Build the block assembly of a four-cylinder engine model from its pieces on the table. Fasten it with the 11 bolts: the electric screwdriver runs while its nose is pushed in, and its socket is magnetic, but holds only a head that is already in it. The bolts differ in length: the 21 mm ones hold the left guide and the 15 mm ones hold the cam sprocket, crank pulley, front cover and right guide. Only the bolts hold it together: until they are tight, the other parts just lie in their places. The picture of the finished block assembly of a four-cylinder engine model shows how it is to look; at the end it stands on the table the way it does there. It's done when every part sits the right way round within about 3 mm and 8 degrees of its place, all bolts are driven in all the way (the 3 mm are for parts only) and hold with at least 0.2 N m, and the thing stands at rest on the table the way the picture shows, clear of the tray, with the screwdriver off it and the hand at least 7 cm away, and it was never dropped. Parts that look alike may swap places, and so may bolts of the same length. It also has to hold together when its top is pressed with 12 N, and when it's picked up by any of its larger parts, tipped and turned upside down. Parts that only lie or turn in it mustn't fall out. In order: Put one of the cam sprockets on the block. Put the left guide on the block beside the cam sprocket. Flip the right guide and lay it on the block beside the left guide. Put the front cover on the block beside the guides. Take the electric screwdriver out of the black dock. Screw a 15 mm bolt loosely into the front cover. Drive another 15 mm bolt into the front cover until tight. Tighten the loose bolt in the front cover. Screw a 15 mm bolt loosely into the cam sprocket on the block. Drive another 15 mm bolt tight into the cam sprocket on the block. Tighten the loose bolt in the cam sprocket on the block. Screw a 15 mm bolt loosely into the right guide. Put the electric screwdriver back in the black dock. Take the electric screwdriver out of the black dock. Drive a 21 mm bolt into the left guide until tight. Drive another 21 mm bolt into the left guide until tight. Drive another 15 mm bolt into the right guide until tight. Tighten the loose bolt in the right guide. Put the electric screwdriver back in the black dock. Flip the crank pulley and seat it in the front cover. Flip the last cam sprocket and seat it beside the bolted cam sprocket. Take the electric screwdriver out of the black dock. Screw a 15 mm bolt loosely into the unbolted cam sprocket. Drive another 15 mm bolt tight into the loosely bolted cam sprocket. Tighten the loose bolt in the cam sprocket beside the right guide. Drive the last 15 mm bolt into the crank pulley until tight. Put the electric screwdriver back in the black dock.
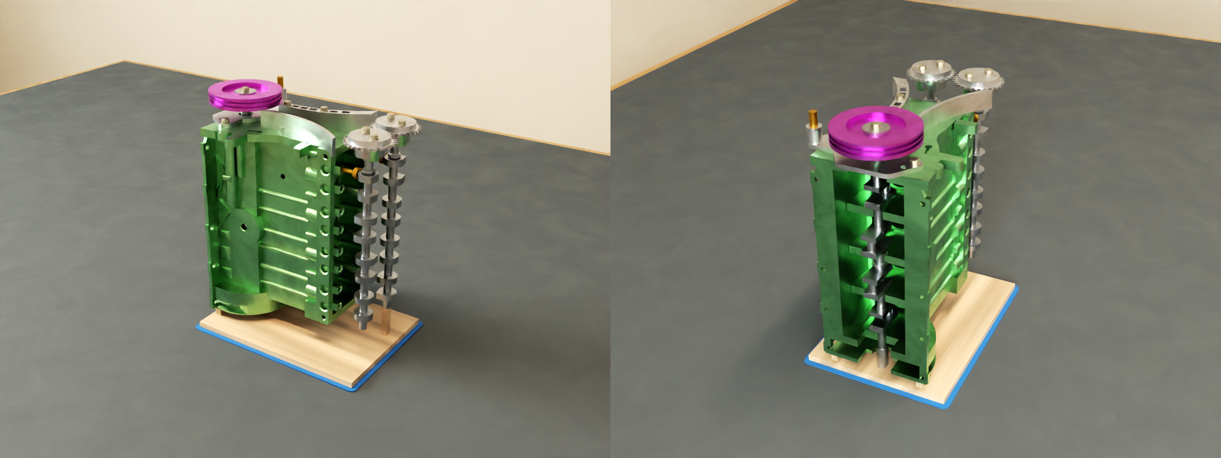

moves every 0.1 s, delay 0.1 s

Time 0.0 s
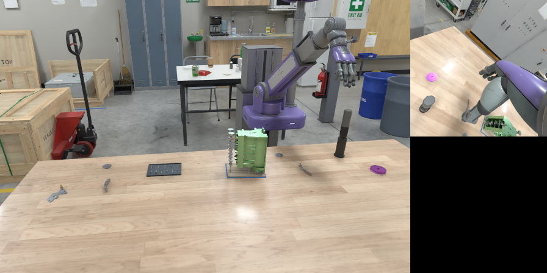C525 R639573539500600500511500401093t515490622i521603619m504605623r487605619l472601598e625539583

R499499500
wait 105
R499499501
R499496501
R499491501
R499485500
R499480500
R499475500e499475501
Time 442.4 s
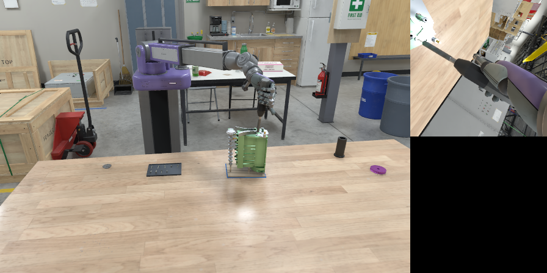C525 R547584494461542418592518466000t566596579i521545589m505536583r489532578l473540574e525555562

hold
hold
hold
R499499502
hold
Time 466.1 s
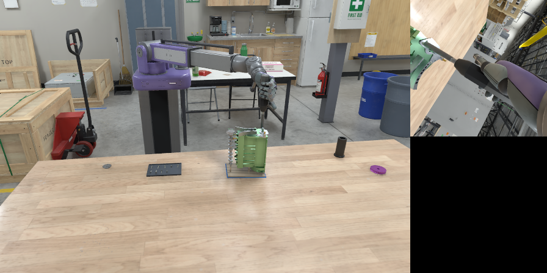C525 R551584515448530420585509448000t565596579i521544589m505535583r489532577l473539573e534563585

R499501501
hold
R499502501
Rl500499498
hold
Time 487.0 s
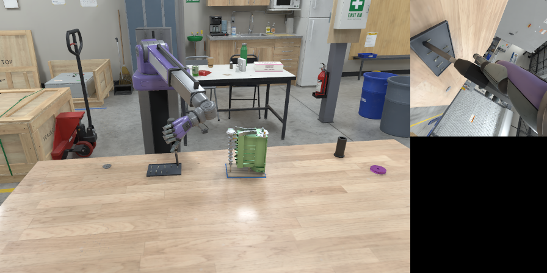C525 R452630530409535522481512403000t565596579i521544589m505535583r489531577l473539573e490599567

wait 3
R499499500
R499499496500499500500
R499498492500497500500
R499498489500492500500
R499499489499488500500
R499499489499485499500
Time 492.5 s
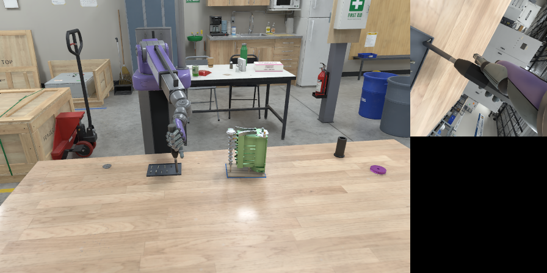C525 R457630504428534440567512426000t565596579i521544589m505535583r489531577l473539573e465598576

hold
hold
R499495501500501499500
R499489502500502498500
R498487504501506495500
R496491507503511491500
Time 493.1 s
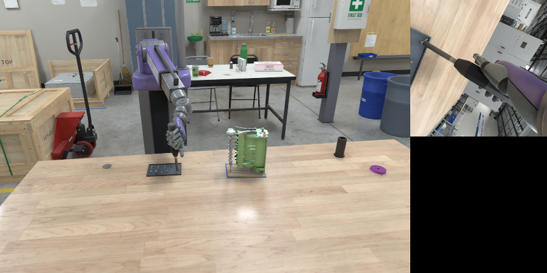C525 R457627504426536443564510424000t566596579i521544589m505535583r489531577l473539573e466596576

R495496508504514488500
R494499510504516487500
R494501511505516487500
R494503511505516487500
R494504510505515488500
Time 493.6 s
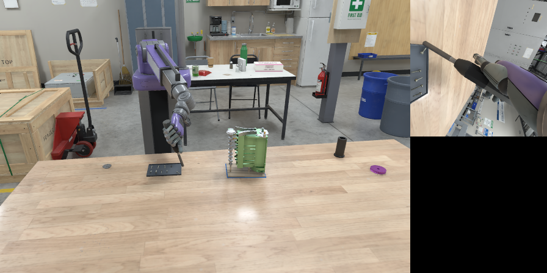C525 R454628510424556466544505410000t566596579i521544589m505535583r489531577l473539573e468590574

R494506510506515488500
R494507511506515487500
R494507511506516487500
R494507511506516488500
R494507511506515488500
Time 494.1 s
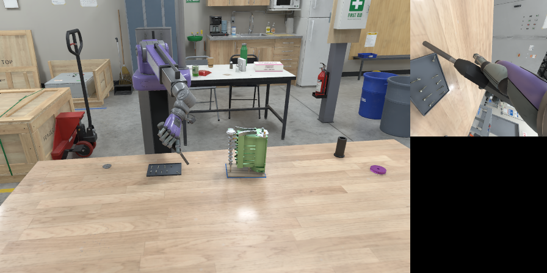C525 R452634516432573491520507402000t566596579i521544589m505535583r489531577l473539573e468588570

R493508512507515488500
R493508512507516488500
R493508512506516489500
R492507512506516489500
R491505511506516489500
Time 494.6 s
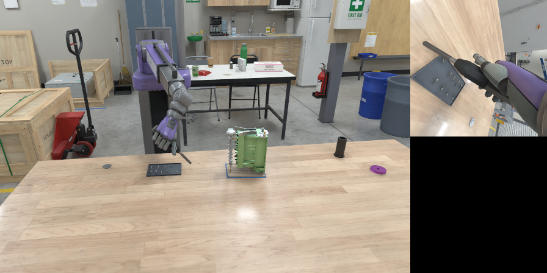C525 R450639522446583513498514401000t566596579i521544589m505535583r489531577l473539573e466586566

R491504511506516489500
R491504511506517489500
R491504512506517489500
R489504512506517490500
R489503512506517490500
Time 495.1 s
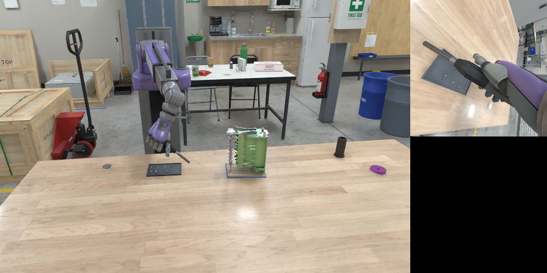C525 R446643529471589536472528408000t566596579i521544589m505535583r489531577l473539573e458585561

R488503512506517490500
R487504512505517491500
R486505512505517491500
R487506512505517491500
R487508513505517491500
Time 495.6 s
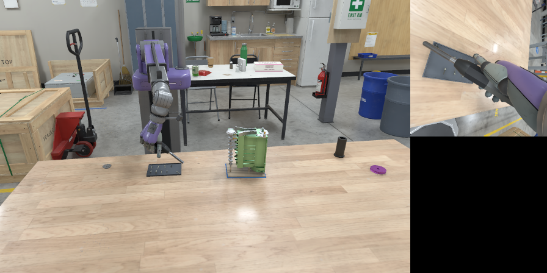C525 R441646535498587549452542423000t566596579i521544589m505535583r489531577l473539573e447585558

R488510514505517492500
R489512514505517492500
R492514513505515492500
R496514509503511494500
R499513505
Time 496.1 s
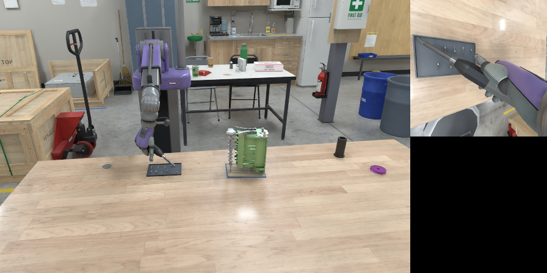C525 R438653541523581553441555441000t565596579i521544589m505535583r489531577l473539573e437591558

R500509502500502499500
R500504501
hold
hold
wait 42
R502499503499502500500
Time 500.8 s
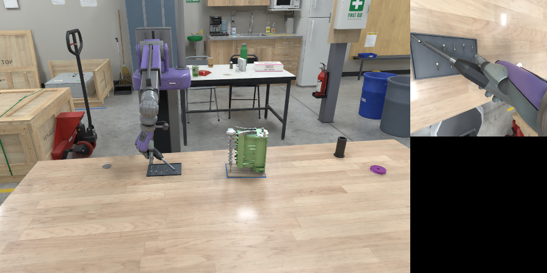C525 R438656542525581553440556443000t565596579i521544589m505535583r489531577l473539573e437593558

R507502507499506500500
R509503507499507500500
R507502503
R504500500
R503499498
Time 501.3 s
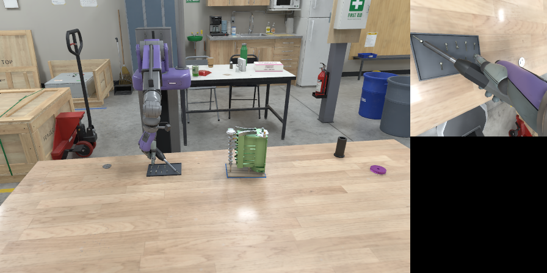C525 R442658543528581551436555447000t565596579i521544589m505535583r489531577l473539573e439594559

R502499498
R501500499
R500500500
R500499500
R500499500
R501499499
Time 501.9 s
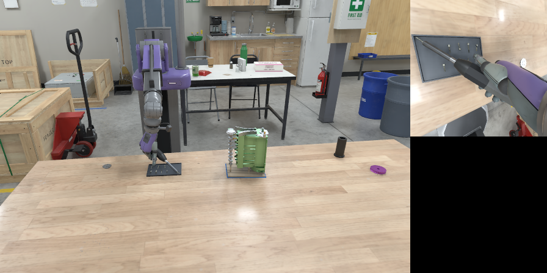C525 R443658542528581551436556446000t566596579i521544589m505535583r489531577l473539573e440595558

hold
hold
hold
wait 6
R500498500
hold
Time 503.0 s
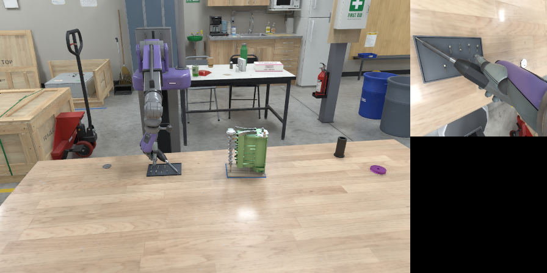C525 R443658542529581551436556446000t566596579i521544589m505535583r489531577l473539573e440595558

R500497500500500501500
R499498499497498504500
R497499498492495507500
R496501498488492508500
R496502497487491509500
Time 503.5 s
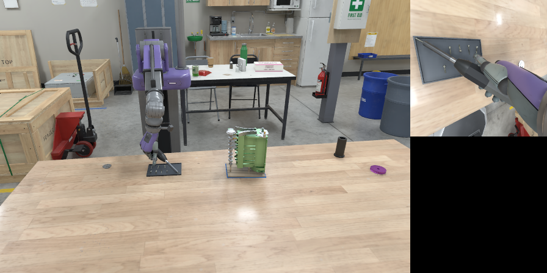C525 R442658541522586546436548440000t565596579i521544589m505535583r489531577l473539573e443595562

R496501496486491510500
R496501496486491510500
R497501496486491510500
R497501496486491510500
R496500496486491510500
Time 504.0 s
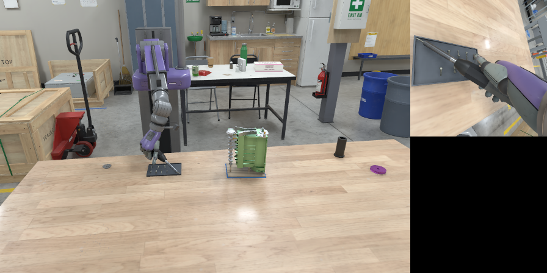C525 R440660539504596529439525425000t565596579i521544589m505535583r489531577l473539573e447597571

R497500496486491510500
R497500496486491510500
R497499496485491510500
R497499496486491510500
R497499496486490510500
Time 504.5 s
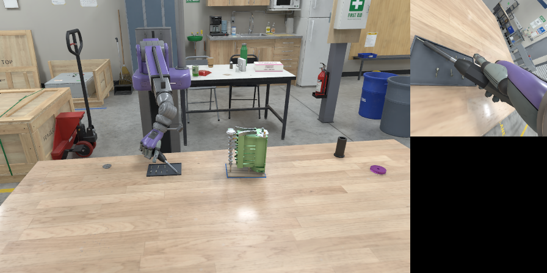C525 R437660535483599503450494413000t565596579i521544589m505535583r489531577l473539573e450604583

R498498496486491510500
R498498496486491510500
R498497496486491509500
R497498497486491509500
R498497497485491510500
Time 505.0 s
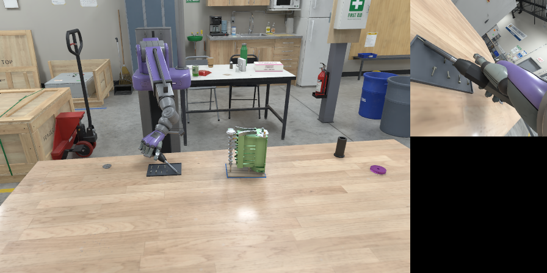C525 R435660532470593479464469412000t565596579i521544589m505535583r489531577l473539573e450610590

R498497497485492510500
R498497497486492509500
R498497496486492509500
R498496497486492510500
R498496497486492510500
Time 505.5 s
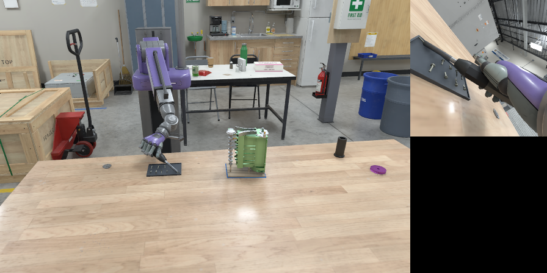C525 R434658529460579453483444419000t565596579i521544589m505535583r489531577l473539573e449620597

R499498498489494506500
R499501499493497501500
R498504501496499498500
R499504501497500497500
hold
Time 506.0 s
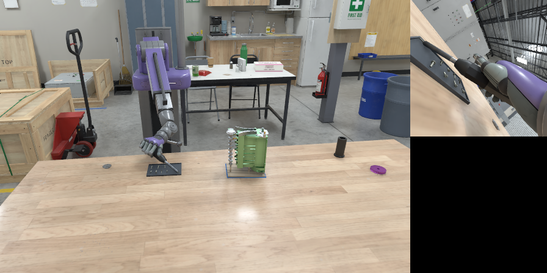C525 R433658527460567437494430429000t565596579i521544589m505535583r489531577l473539573e446629600

R500501500
hold
Ri500498495
hold
hold
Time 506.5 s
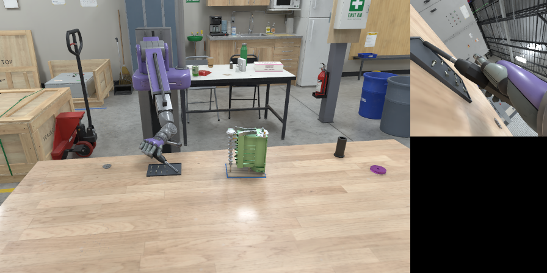C525 R433659527461566437493429430000t565596579i521544588m505535583r489531577l473539573e446630600

hold
hold
hold
R500499500
R498495501
R497490503
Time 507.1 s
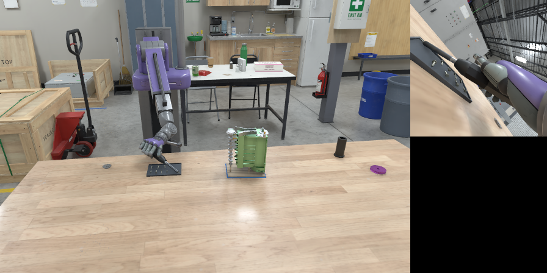C525 R433659527461567437493429430000t566596579i521544588m505535583r489531577l473539573e446629600

R495484504
R495481504
R496486503
R498493502500500499500
hold
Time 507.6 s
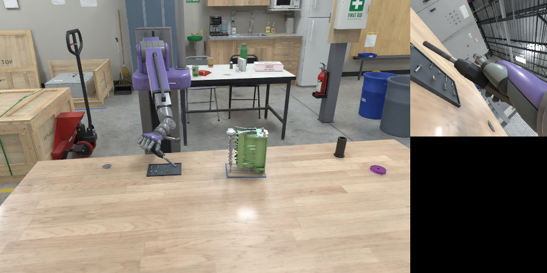C525 R432653529460567437493429430000t566596579i521544588m505535583r489531577l473539573e444624601

hold
R499498501
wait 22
R499498500501500499500
R500497501502501498500
R501495502504502497500
R502495504507504495500
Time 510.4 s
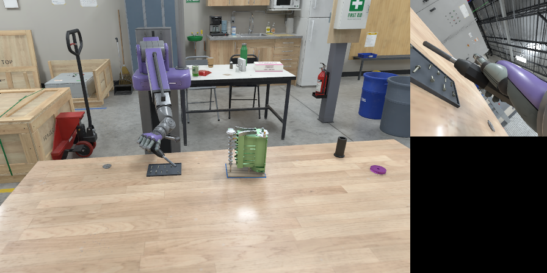C525 R432652529461568438492431429000t566596579i521544588m505535583r489531577l473539573e445622601

R502496505510506493500
R502497505511507492500
R503497505511507492500
R503498505511507492500
R503497505512507492500
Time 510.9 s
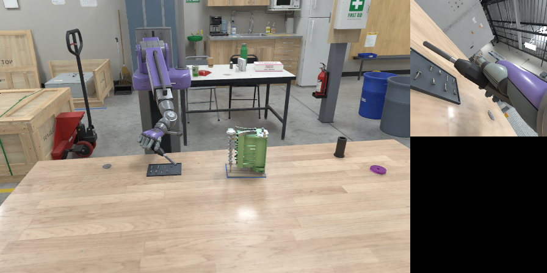C525 R433652531464581454477445420000t566596579i521544588m505535583r489531577l473539573e448613599

R503498505512507491500
R503498506513507491500
R503498506513507491500
R504498506514508490500
R504498506514509489500
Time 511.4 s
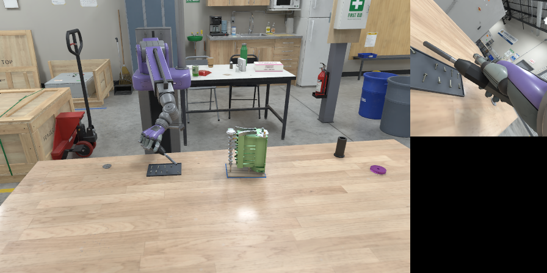C525 R435653535472593477460467415000t566596579i521544588m505535583r489531577l473539573e450604593

R503498506515509489500
R503499506515509490500
R503499506515509490500
R503499506515509489500
R502498506515509489500
